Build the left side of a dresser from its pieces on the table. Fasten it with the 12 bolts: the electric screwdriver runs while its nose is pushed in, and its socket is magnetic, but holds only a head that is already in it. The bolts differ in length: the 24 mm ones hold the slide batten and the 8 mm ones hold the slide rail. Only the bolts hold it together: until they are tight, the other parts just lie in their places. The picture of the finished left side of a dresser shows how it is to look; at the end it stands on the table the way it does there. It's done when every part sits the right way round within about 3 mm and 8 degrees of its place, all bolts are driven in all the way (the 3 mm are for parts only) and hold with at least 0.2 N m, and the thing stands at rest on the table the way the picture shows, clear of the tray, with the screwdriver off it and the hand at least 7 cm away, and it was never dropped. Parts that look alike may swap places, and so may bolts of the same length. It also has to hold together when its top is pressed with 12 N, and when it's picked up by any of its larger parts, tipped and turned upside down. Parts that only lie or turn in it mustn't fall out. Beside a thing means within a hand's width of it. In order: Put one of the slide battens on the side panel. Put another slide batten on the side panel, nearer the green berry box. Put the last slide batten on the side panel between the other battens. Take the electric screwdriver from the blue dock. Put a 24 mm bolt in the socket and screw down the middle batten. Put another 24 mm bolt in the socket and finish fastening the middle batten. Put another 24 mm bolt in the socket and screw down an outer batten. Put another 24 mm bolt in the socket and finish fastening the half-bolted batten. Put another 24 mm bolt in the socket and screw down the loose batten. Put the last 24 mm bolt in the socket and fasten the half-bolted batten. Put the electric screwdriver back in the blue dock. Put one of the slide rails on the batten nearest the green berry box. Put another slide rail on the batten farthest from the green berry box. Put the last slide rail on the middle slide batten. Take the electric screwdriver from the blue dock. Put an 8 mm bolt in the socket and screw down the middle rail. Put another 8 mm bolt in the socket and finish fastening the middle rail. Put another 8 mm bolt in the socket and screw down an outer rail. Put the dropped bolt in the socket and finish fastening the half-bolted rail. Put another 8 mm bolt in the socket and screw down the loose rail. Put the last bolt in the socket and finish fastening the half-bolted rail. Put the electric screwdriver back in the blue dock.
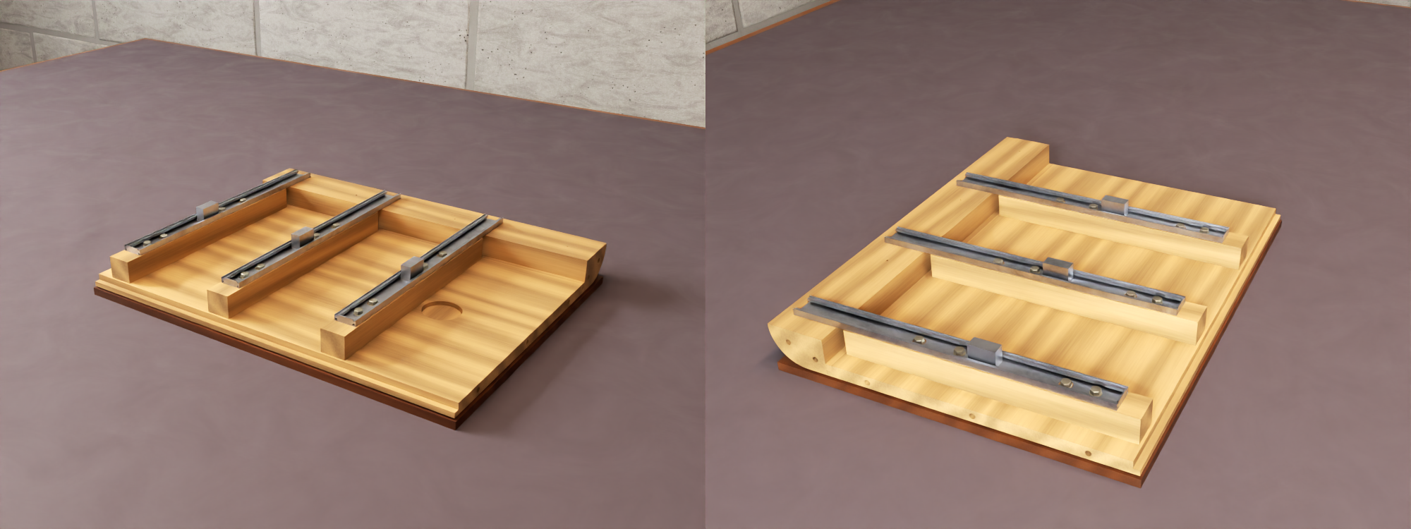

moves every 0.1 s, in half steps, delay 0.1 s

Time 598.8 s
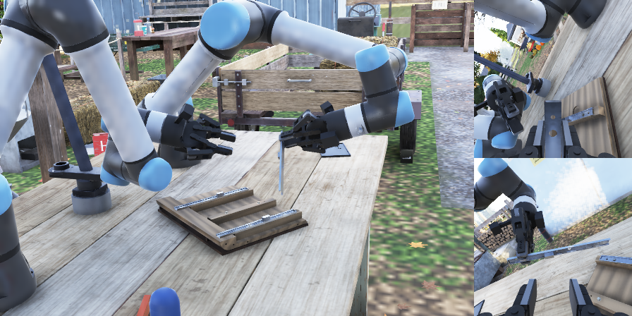C517 R487591558596526491478555420034 L521592569406523526532587538016

L451482493526480550500
L460490495521484543500
L472496498514488531500
L484500499509492519500
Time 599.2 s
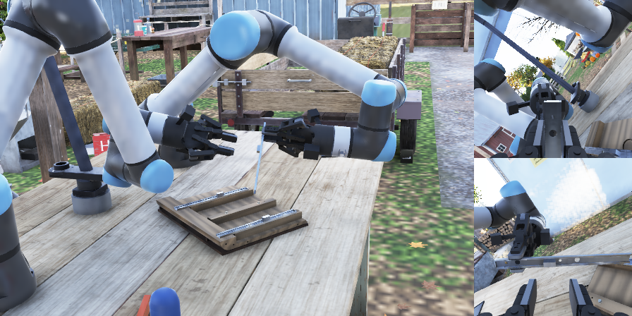C517 R488591558596525491478556420034 L510588567402484513494583556016

L494500498
hold
L500500500
hold
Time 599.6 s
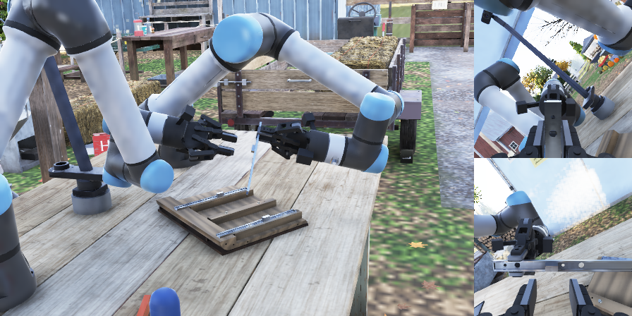C517 R488591558596525491478556420034 L508588567403475509485579559016

hold
hold
hold
hold
L500500500500500502500
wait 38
R502500500
R510500501
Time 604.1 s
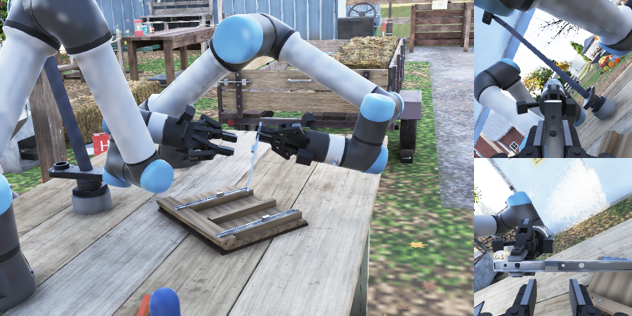C517 R488591558596525491478556420034 L508588567404475509484579559016

R520502501500498502500
R530506500502498502500
R536508497
R534508498
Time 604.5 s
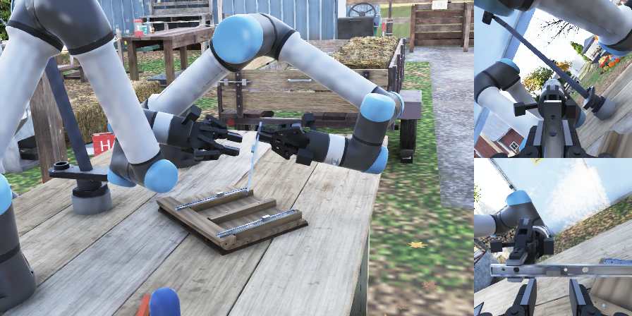C517 R492592558596526492478556420034 L508588567404475509484579559016

R526506498500498500500
R516504499
R508502497
R504502500
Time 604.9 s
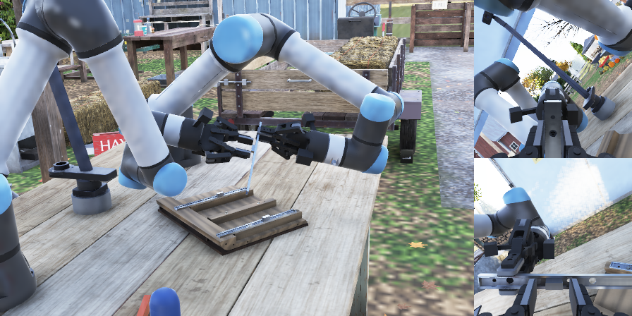C517 R498593558596526493479556420034 L508588567404475509484579559016

R504500500
hold
R500500500
R498500500500500500466
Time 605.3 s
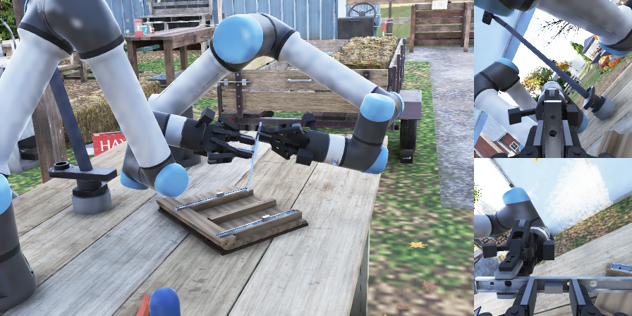C517 R499593557596526493479556420034 L508588567404475509484579559016

hold
hold
hold
hold
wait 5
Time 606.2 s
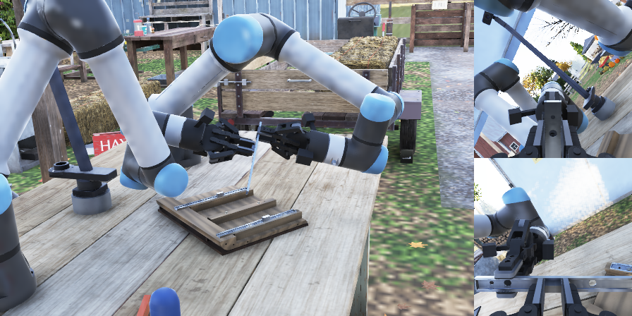C517 R499593557596526493479556420016 L508588567404474509484579559016

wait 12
L500500500500500500520
hold
hold
hold
hold
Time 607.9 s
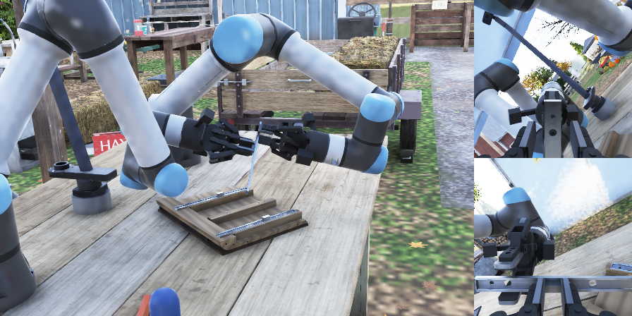C517 R499593557596526493479556420016 L508588567404474509484579559036

L506502500
L516506499
L530508498
L542508497
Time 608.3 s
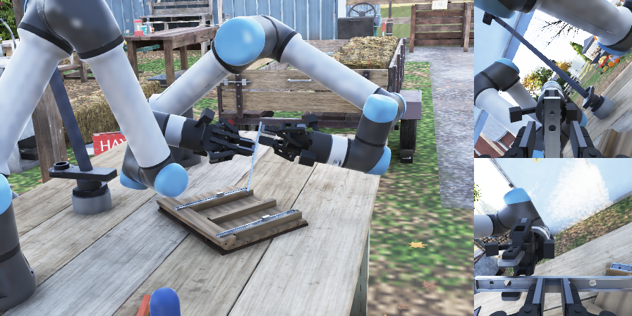C517 R499593557596526493479556420016 L512589567404475509485579559036

R500502498502502506500 L548512497
R500504494503502514500 L548514497
R497506490506504528500 L536512497
R497508484509508539500 L522508498
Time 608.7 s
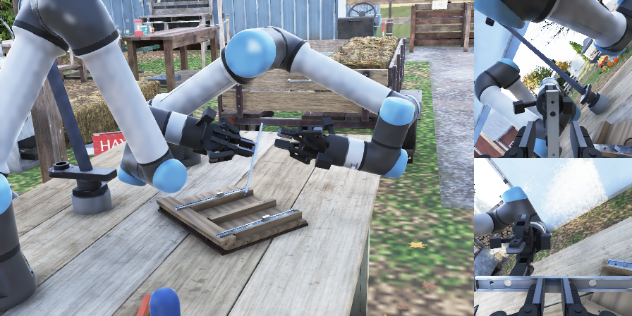C517 R499594557594533492474556421016 L521591566404475509485579559036

R495512480509510549500
R492516478512510555500
R490522479512510559500 L500498500
R490528477512510561500
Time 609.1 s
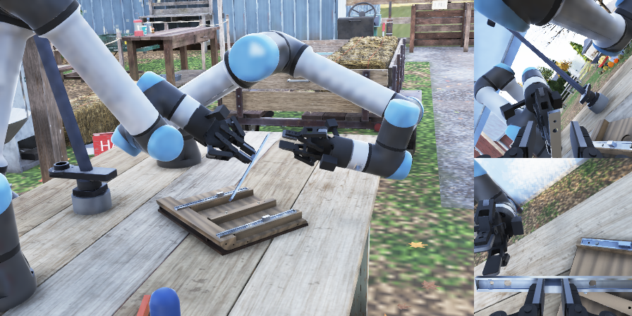C517 R498598552573568489446547430016 L522592566404474509484579559036

R490534477512510561500
R490538477514510559500
R490546475514512557500
R490552475512512557500
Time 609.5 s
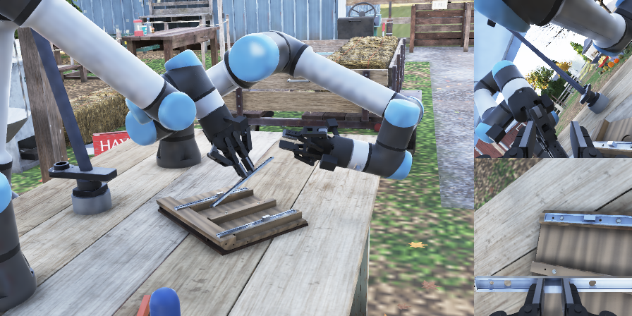C517 R496606547537593493425525439017 L522592566404474509484579559036

R490550479512510553500
R493544482509508545500
R495530488506504532500
R495520492503502520500
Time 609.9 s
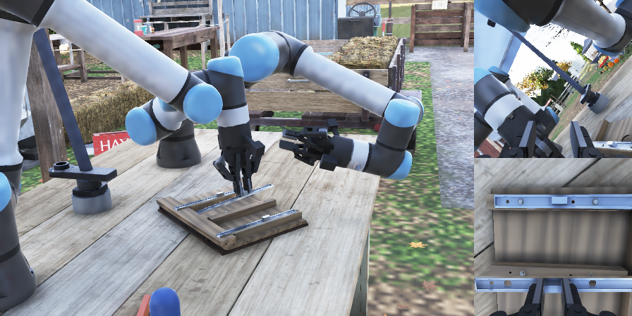C517 R494615543506600499417505445017 L522592566404474509484579559036

R498510496503502510500
hold
hold
hold
